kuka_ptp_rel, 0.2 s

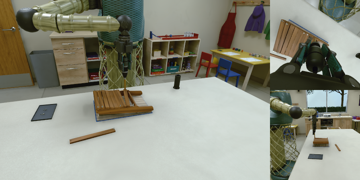R joints 75 31 89 123 75 90 66, 542 21 212, 0 1 -100, -43 90 1, 35. Torso joints 787. Base. Camera 1463 5 517, -89 8 -45, 8 100 2

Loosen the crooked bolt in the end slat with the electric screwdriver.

PTP_REL {A1 1.14, A2 -0.24, A3 -1.76, A4 -0.28, A5 0.13, A6 -1.24, A7 -21.68}
GRIP(25.3)
SET_torso({t1 4.3})
